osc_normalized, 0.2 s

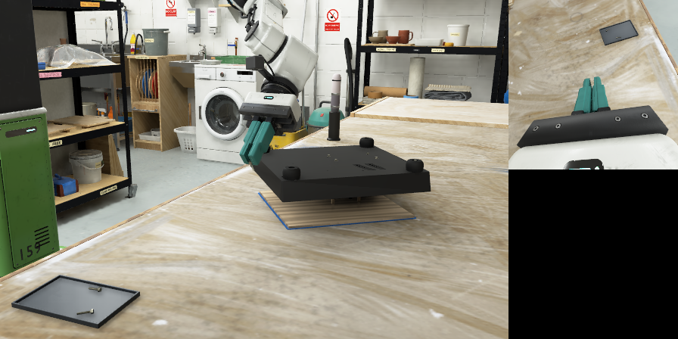R 699 -97 170, 0 -75 -66, -100 1 0, 6. Base. Camera 1117 -863 375, -46 85 -26, 88 47 0

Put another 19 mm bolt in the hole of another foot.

[0.128, 0.295, 0.040, -0.100, -0.014, 0.262, 1.00, 0.000, 0.000, 0.000]
